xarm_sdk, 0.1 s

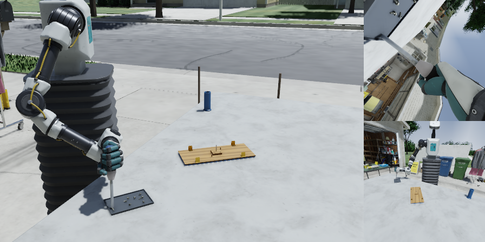R 150 -603 164, -54 -84 10, 84 -54 -1, 0, tips 36 63 103, 20 36 70, 5 34 70, -9 31 64, -22 30 62. Base. Camera 341 -1617 692, 7 93 -35, 100 -8 -1
arm.set_servo_cartesian([150.3, -602.8, 164.0, -5.5, 84.2, -128.3])
arm.set_gripper_position(0)
arm.move_thumb(35.9, 62.7, 103.0)
arm.move_index(20.0, 35.8, 69.9)
arm.move_middle(5.5, 34.1, 69.6)
arm.move_ring(-8.8, 31.1, 64.4)
arm.move_little(-21.7, 30.1, 62.5)
base.move(0.0, 0.0, 0.0)

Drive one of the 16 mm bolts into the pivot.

arm.set_servo_cartesian([150.5, -602.9, 166.3, -5.7, 84.4, -128.6])
arm.move_thumb(34.7, 64.9, 101.9)
arm.move_index(20.0, 45.8, 55.9)
arm.move_middle(4.7, 45.0, 61.5)
arm.move_ring(-10.5, 43.5, 54.5)
arm.move_little(-21.7, 39.0, 46.5)
base.move(0.0, -0.1, 0.0)
